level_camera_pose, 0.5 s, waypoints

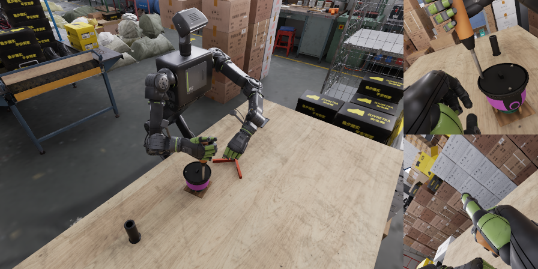R 48 566 657, 84 2 55, 55 5 -84, 0, tips 67 95 79, 22 52 84, 5 50 85, -12 49 85, -31 58 84. L 102 733 720, -42 90 -8, 42 27 87, 2, tips 17 -35 106, 18 -59 108, 7 -43 74, -10 -40 66, -21 -39 59. Base. Camera 884, -1 64 77, 100 1 0
R512641414584502555555505416000t500500500i500500500m500500500r500500500l500500500 L525683430458590492542527587002t500500500i500500500m500500500r500500500l500500500 B500500500

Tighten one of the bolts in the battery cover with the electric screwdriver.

R512642414584503555555504416000t498500501i500500498m500499496r500500498 L526683430459591492543527586002t500499500 B499500500
